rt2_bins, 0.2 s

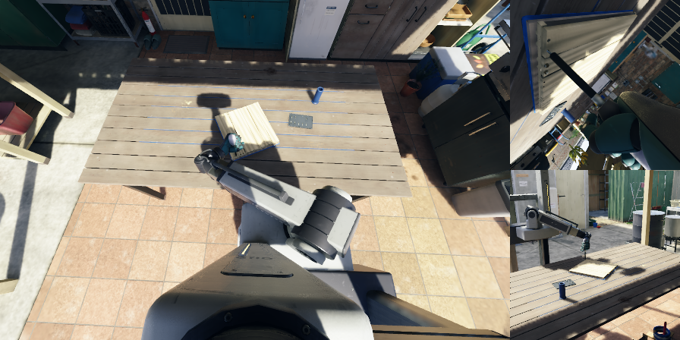R 439 231 146, 17 -98 -6, 96 18 -20, 0, tips 35 65 102, 18 32 74, 5 29 74, -8 26 68, -20 27 70. Base. Camera 9 174 884, 36 1 -93, 3 -100 0

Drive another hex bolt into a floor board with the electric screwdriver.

0 128 128 129 128 128 128 255 128 128 128 128 128 128 128 128 128 128 128 128 128 128 128 128 128 128
